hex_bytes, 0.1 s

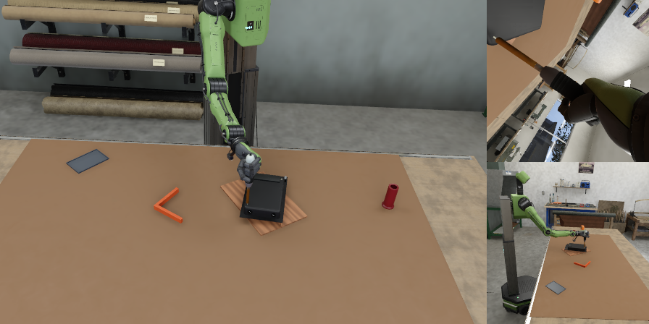R 40 957 1186, -34 5 -94, 94 4 -33, 0, tips 35 64 103, 20 38 68, 5 37 67, -9 34 61. Base. Camera 1953, 3 60 80, 100 -4 0

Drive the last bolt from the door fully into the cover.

800800800800800800FFF800800800800800800800800800800800800800800800
